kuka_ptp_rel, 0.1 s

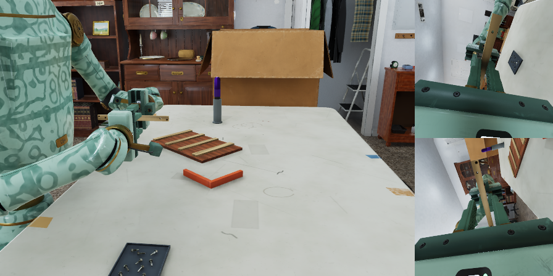R joints 14 29 -20 113 132 -73 -141, 385 -52 219, 1 100 0, 0 0 -100, 30. L joints 19 38 -38 121 127 -49 30, 344 9 221, 0 -100 0, 0 0 -100, 12. Torso joints 314. Base. Camera 666 -904 458, -12 95 -30, 99 12 -1

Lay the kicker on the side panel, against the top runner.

R: PTP_REL {A1 -0.31, A2 0.60, A3 0.63, A4 -0.12, A5 1.03, A6 -0.57, A7 -0.26}
L: GRIP(0.0)
